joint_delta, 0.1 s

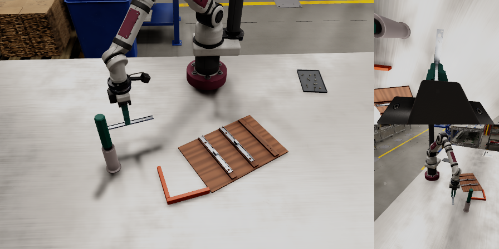R joints 42 41 92 -15 55 17, 330 -295 844, -1 0 -100, -95 -30 1, 7. Camera 1082 -115 1591, -70 2 -72, 3 100 0

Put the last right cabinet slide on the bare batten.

R438492517511491452493
